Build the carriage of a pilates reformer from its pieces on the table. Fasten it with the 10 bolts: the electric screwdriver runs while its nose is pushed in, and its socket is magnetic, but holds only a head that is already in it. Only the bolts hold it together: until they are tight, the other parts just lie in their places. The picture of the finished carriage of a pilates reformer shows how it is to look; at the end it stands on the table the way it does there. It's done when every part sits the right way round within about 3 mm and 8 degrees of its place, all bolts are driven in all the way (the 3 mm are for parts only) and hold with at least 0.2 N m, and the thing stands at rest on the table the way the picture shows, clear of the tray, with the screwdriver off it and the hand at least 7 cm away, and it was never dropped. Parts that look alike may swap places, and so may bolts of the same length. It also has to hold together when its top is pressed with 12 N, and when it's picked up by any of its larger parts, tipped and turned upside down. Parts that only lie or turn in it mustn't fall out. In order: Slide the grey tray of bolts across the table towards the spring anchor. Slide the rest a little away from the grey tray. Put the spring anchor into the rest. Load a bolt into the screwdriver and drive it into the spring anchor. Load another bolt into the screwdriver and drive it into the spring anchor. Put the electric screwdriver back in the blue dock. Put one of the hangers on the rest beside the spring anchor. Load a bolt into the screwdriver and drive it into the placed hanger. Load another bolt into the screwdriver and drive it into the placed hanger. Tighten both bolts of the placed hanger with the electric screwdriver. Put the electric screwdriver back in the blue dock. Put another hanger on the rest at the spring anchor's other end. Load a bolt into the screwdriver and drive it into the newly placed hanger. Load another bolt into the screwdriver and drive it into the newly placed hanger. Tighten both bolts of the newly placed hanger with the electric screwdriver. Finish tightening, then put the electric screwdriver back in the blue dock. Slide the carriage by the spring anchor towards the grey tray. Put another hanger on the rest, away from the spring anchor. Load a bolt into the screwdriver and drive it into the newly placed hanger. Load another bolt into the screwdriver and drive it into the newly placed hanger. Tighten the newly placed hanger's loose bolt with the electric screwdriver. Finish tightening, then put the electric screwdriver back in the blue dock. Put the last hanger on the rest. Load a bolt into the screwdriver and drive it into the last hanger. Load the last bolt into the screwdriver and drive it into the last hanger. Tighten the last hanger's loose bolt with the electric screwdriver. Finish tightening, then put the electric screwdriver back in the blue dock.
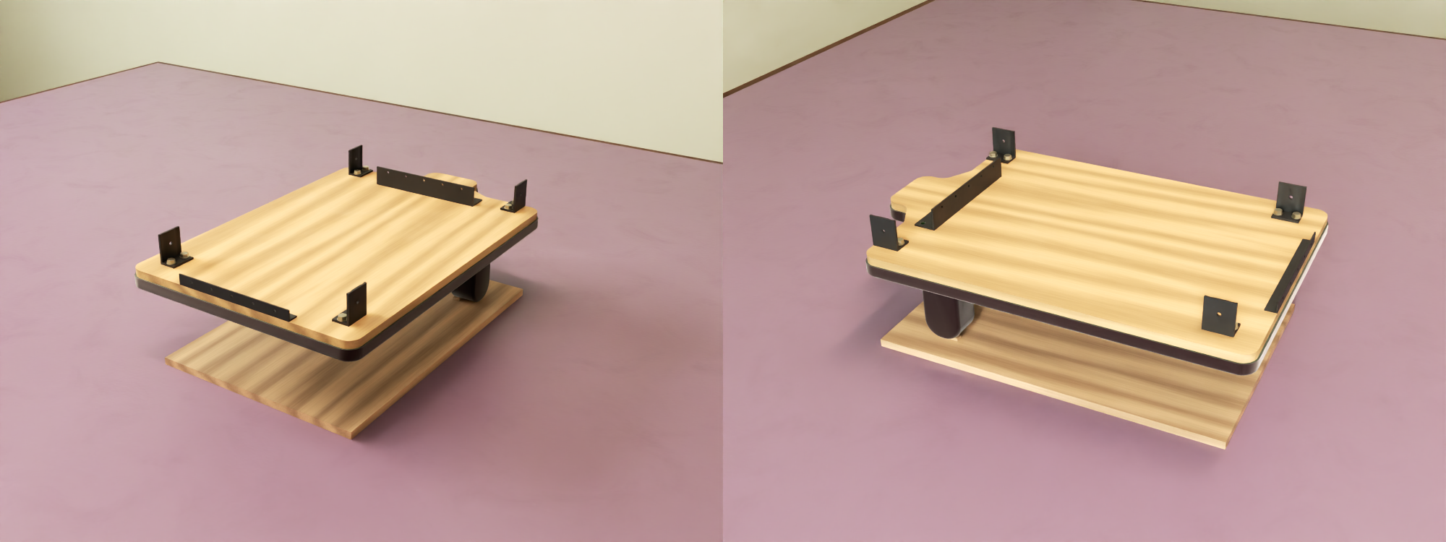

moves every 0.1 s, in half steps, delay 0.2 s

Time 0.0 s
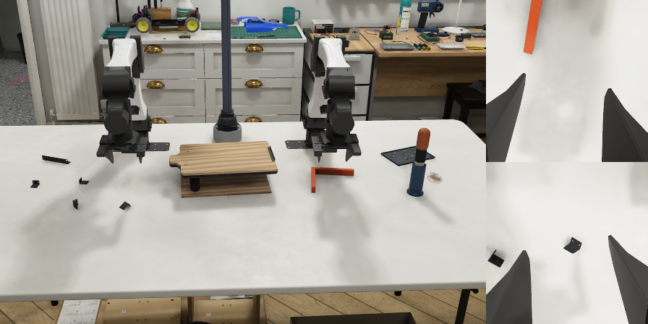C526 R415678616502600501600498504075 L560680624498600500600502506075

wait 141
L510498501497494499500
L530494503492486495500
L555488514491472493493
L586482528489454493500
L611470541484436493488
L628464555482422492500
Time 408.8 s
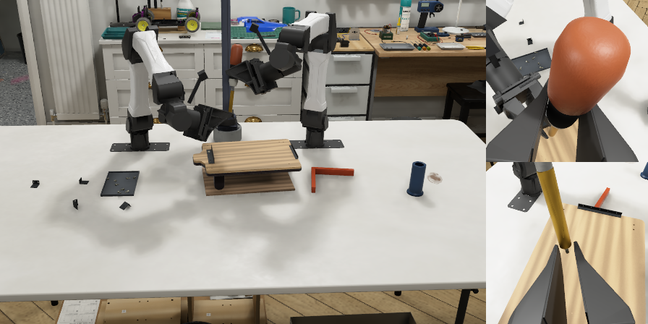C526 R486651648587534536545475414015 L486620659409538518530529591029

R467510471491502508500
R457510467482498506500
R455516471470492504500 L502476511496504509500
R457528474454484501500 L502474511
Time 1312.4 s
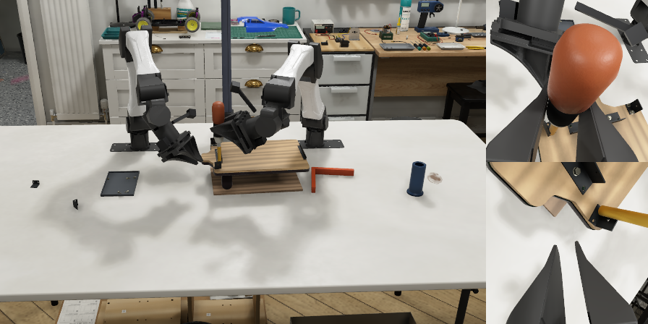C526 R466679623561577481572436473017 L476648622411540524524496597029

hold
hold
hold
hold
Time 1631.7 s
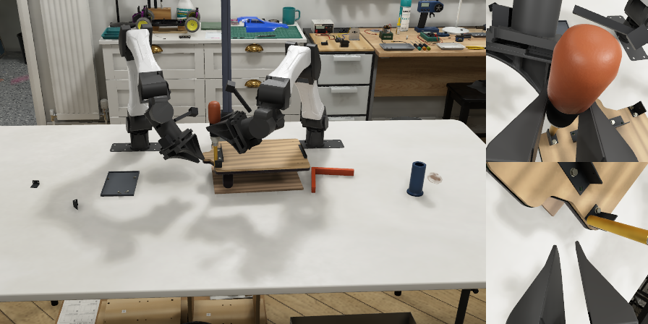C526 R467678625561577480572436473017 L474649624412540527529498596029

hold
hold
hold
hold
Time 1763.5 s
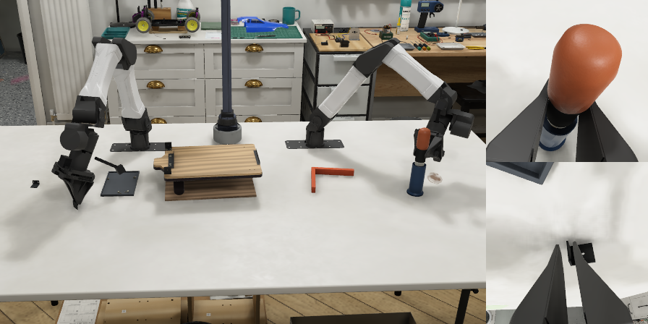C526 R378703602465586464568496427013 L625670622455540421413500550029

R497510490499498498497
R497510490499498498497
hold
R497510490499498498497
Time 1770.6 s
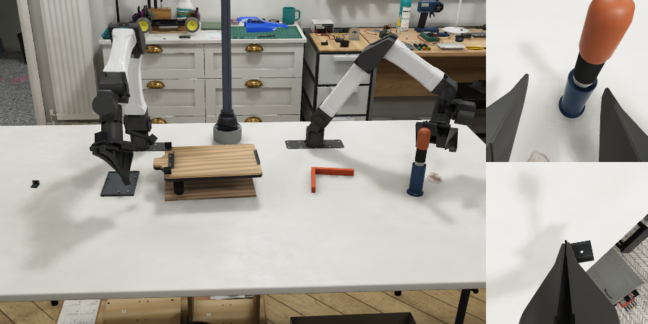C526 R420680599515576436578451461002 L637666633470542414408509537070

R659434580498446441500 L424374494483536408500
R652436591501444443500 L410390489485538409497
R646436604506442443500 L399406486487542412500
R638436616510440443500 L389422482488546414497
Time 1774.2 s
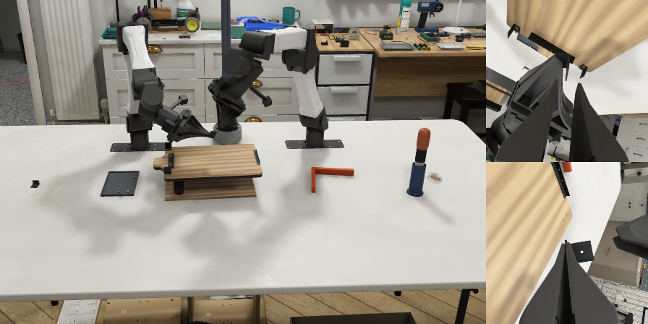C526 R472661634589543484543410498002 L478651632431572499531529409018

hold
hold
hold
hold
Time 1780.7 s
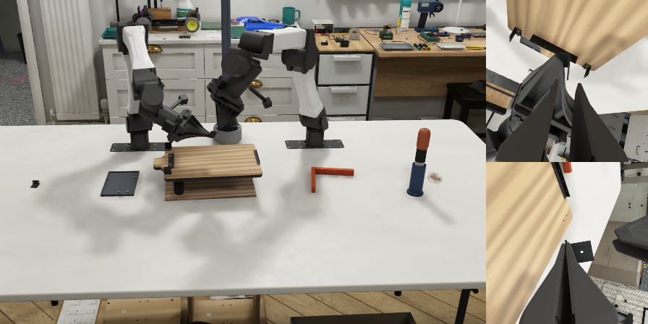C526 R472661634589543484543410498002 L478652632431572500527526407020

L495488503497494502500
L490494503497492502500
L483502503498490501500
L476508503498486501497
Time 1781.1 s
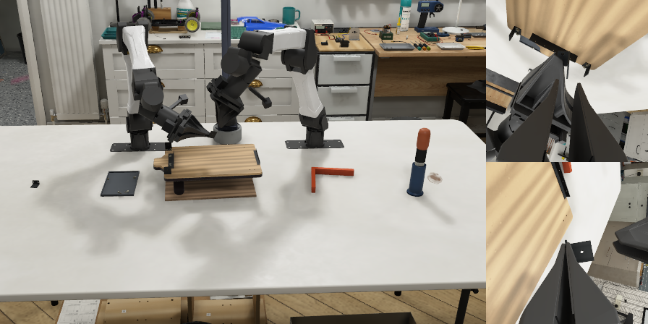C526 R472661634589543484543410498002 L477651632430572499528526408017

L474506499497486502507
L473504497495486503500
L479498496495486503500
L483492494
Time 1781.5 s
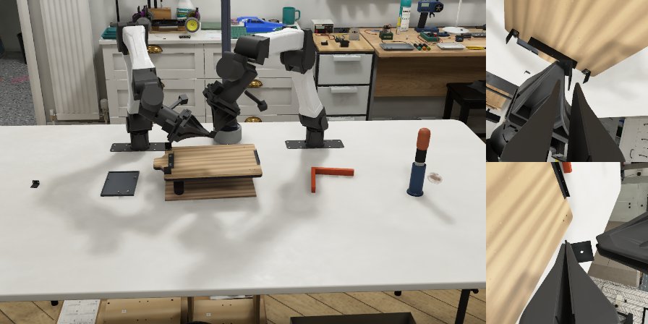C526 R472661634589543484543410498002 L474656633431573499532529410014

L490488494493490504500
L493486497493492504496
hold
L498482501493496504497
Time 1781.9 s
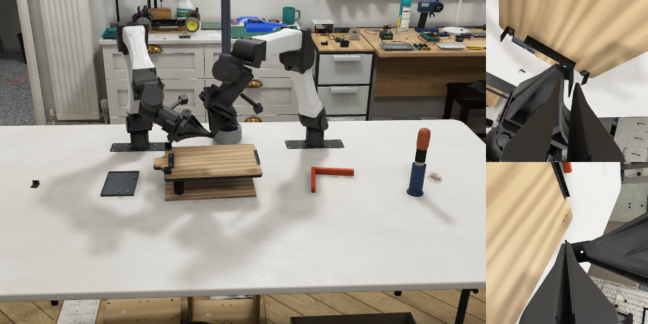C526 R472661634589543484543410498002 L472657632431573497534529411010

L498478501493496504500
L498478501493496504497
L499478503
hold
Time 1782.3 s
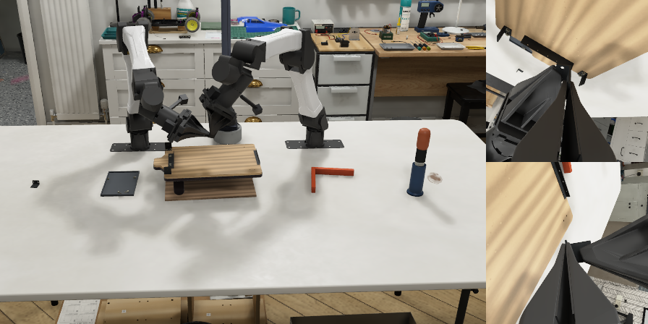C526 R472661635589543484543410498002 L472657632431573496535529411001

hold
hold
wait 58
R506486510499498494515
R506486510499498494507
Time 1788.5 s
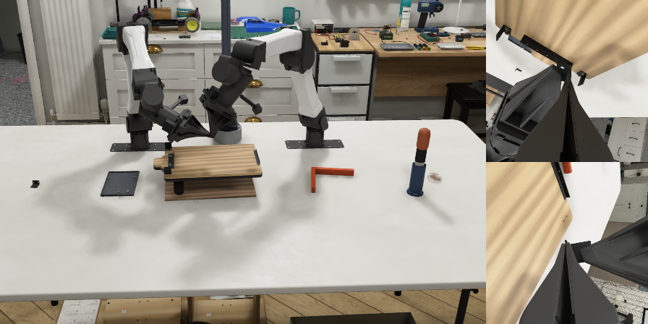C526 R473661635589543484543410498002 L472657632431573496536529412000

R506480510
hold
R499482505497498495500 L498488501495500503500
R491476501493498497500 L496496500499500503500
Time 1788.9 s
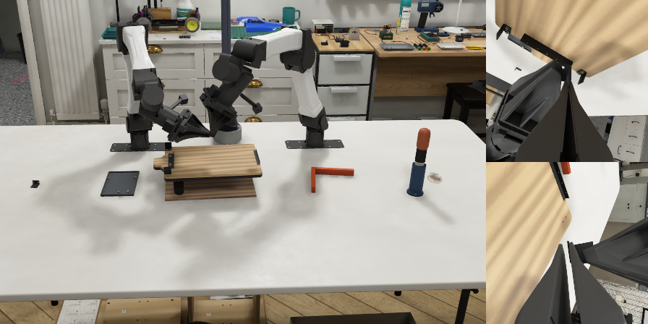C526 R473661635589542484542409498007 L472657632431573495537529411000

R480468498492498498500 L495500499
R473464502492498498500 L495500499501500502500
R460462496491504501500 L501508490499502498500
R446468488495514508500 L513524478497502490500
R435484476505526516500 L531542463492504482500
R427508459523540523500 L558560449485510467500
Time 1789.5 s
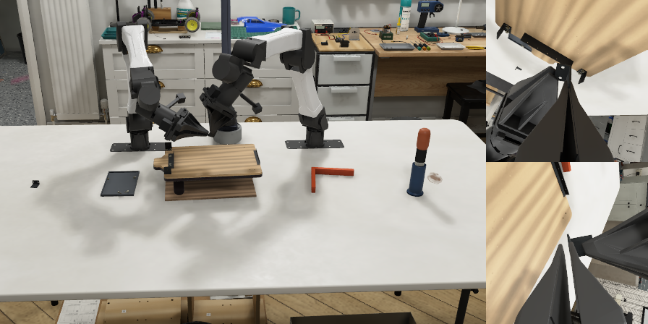C526 R469660634589543482543410497007 L472657632431572495536529411000

R423530448536554530503 L588576436480516454500
R416542441544564535500 L617586431474524441500
R408552438550572538500 L633586435474532436500
R401560438551576539500 L637580444477538434500
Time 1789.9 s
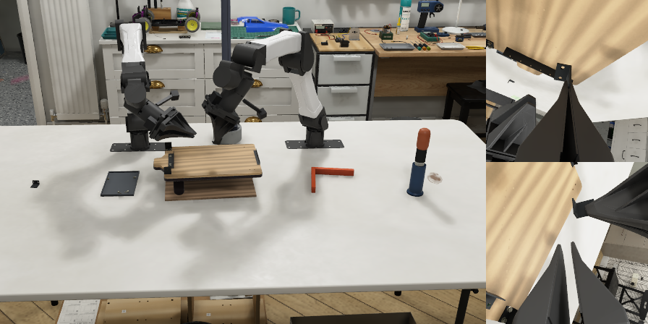C526 R459661628580553471549415480010 L480665625441580493535517408000

R392570443554580540500 L622570455485538439500
R385580452557580541500 L599562467491534450500
R379586460558580540505 L570550477497526460500
R377588469558580540500 L547538486
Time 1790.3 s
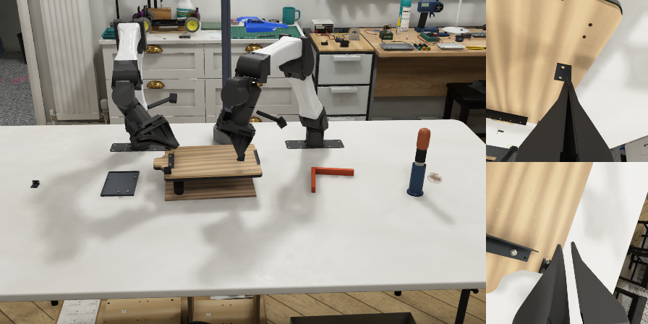C526 R446669620558571461549431448010 L496675618462592492525502403000

R373590478558578542500 L529528490
R370594489558576542500
R369596499558574542500
R373598510557568541500 L512514493502504492500
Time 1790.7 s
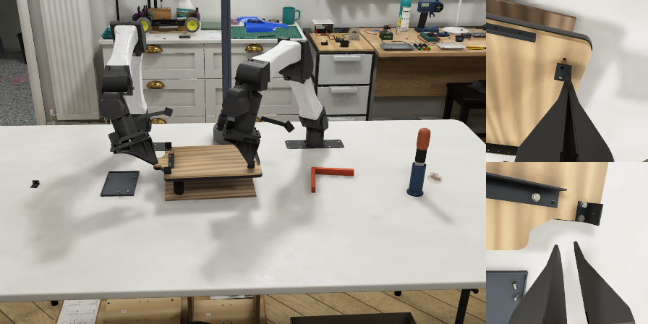C526 R430680616532588465536455419015 L500678618470595494518499402000

R386592519553560538503
R409582524547548532500
R432566522539536526495
R454548516527524519500
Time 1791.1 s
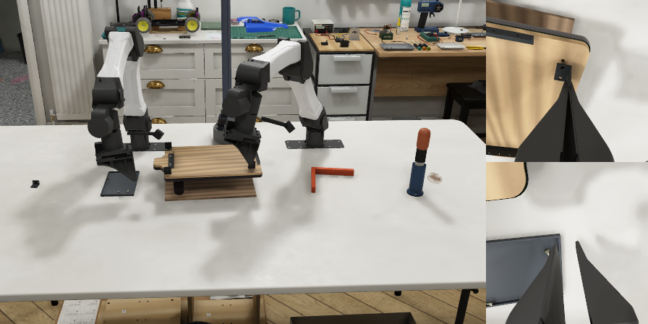C526 R417693617512597480519478404018 L500678618470595494517499401000

R469532511519516512500
hold
hold
hold
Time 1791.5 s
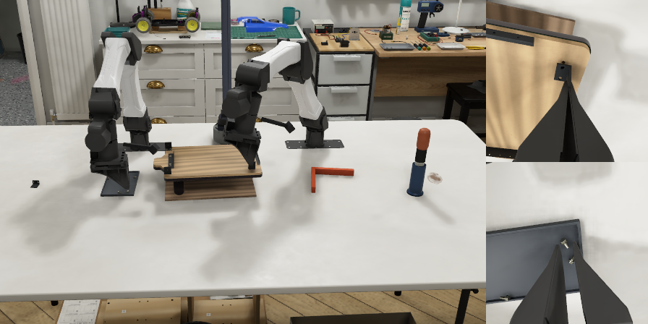C526 R411700619503600492511492401013 L500678618471595494517499401000

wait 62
R492506498504504502500 L509512495
R500506496502502499500 L506514499503500493500
R505506492500500496500 L505516501
R507504491 L505518501
R508504490497500495500
R508504490 L510518501505500492500
R509506488 L510520501
R508510490500500496500 L510524501507500491500
R508516493501500495500 L510530501
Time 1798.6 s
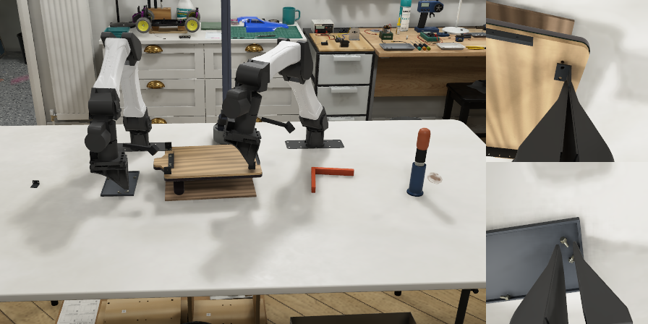C526 R412700619503600492511492401013 L500678618471595494517499401000

R507520496503500493500 L510534501508500490500
R507522496 L510534501
R507520496504500495500 L510532501508500490500
R507518496504500495500 L510530501
R506520499504500495500
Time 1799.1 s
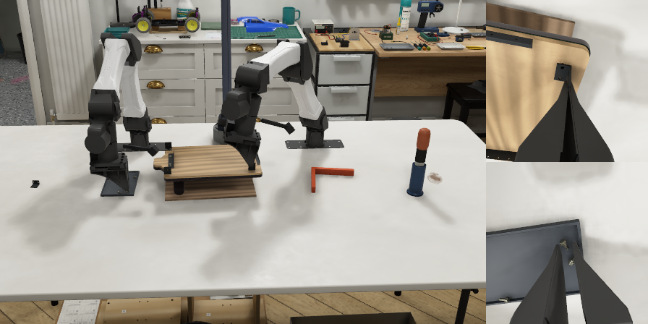C526 R412701619504600493510493401013 L500680618471596495517500401000

R506522499506500494500
R506522499506500494500
R506522499
R506522499506500494500
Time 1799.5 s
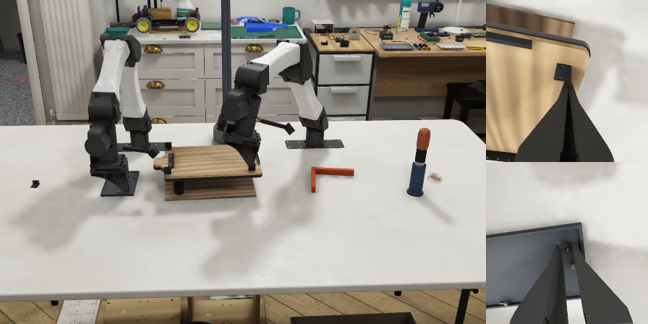C526 R412702620504600495510495401013 L500680618471596495517500401000

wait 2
R506518499504500495500
R502506499502500499500
R499498498500500500497
R499496498
R498498501500500500497
hold
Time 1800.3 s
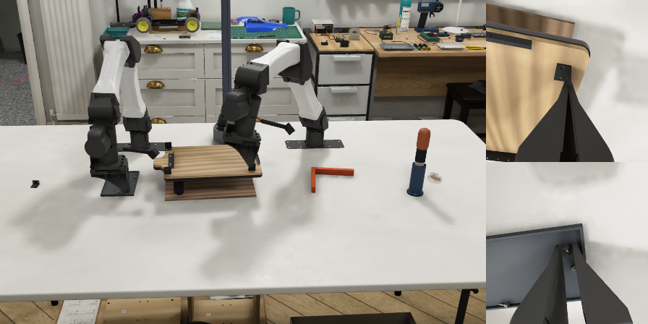C526 R412703619504600495510495401009 L500680617471596495517500401000

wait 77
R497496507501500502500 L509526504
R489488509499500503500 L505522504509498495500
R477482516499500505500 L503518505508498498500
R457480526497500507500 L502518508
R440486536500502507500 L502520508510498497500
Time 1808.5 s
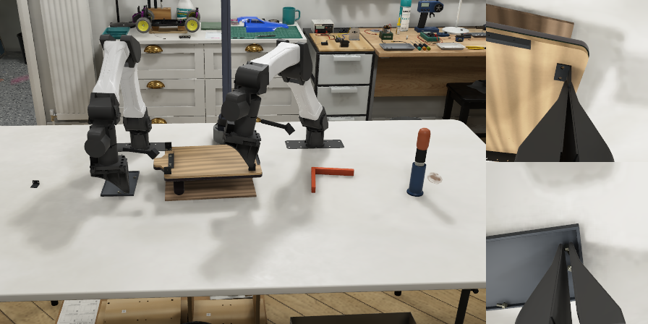C526 R412702619504600494510494401006 L500680617472596495517500401000

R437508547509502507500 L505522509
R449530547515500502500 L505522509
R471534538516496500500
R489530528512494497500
